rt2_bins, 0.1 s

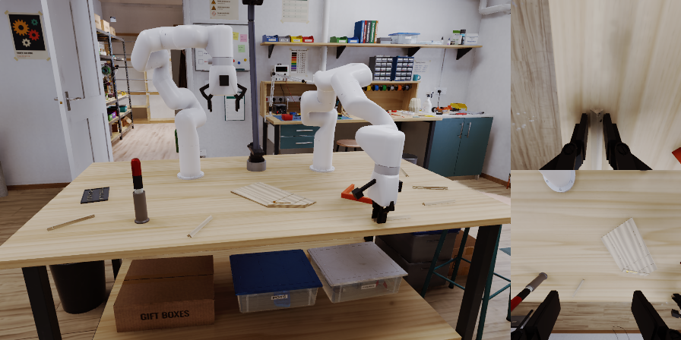R 344 -186 1110, 0 0 -100, 0 100 0, 89. L 661 298 786, -3 -1 -100, -100 -5 3, 21. Camera 1562 -283 1245, -94 17 -30, 17 98 0

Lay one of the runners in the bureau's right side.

0 128 128 128 128 128 128 0 128 128 128 128 128 128 204
